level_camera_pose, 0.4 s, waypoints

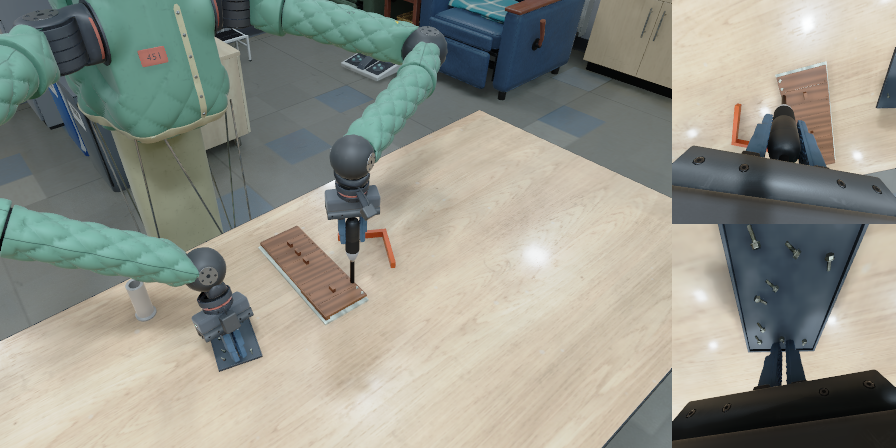R -231 914 654, 23 93 -29, 78 0 63, 7. L 18 761 849, 0 100 0, -99 0 -14, 32. Base. Camera 1693, -2 65 76, 100 2 0
R442728413523593471578500563007 L504690462500600500401500486032 B500500500

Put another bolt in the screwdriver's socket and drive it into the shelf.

R442729413523593471577500563009 L504691462500600500401500486000
